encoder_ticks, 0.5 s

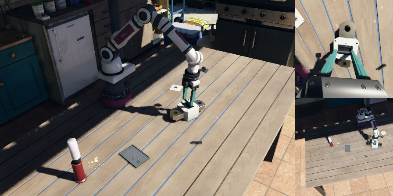R joints -11 40 94 -12 62 104, 401 95 89, -12 5 -99, 91 -40 -13, 45. Camera 943 -900 860, -52 65 -56, 80 60 -4
1925,2502,3112,1916,2758,3234,45

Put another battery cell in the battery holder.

1925,2506,3117,1922,2739,3231,39
